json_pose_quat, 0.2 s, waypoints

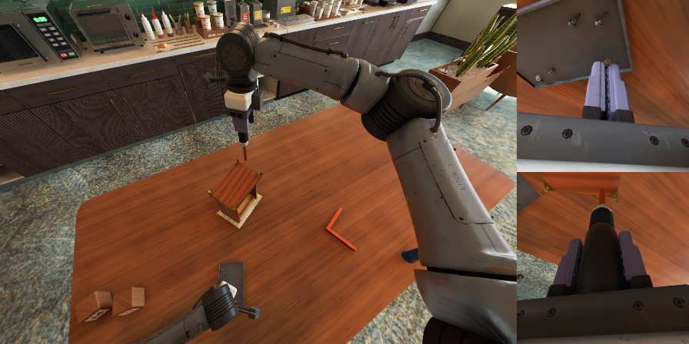R 590 -177 455, 0 1 -100, 73 -69 0, 34. L 275 75 43, 12 10 -99, -61 79 0, 2. Base. Head -27 54. Camera 225 -33 762, 52 -27 -81, -45 -89 0
{"right": {"position": [0.590, -0.177, 0.455], "rotation": [0.002, -0.918, -0.396, -0.003], "gripper": 0.034}, "left": {"position": [0.275, 0.075, 0.043], "rotation": [0.073, -0.323, 0.943, 0.027], "gripper": 0.002}, "base": [0.000, 0.000, 0.000], "head": [-0.471, 0.942]}

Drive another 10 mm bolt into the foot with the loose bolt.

{"right": {"position": [0.591, -0.177, 0.456], "rotation": [0.002, -0.918, -0.396, -0.004], "gripper": 0.000}, "left": {"position": [0.277, 0.075, 0.043], "rotation": [0.072, -0.323, 0.943, 0.027], "gripper": 0.003}, "head": [-0.473, 0.941]}
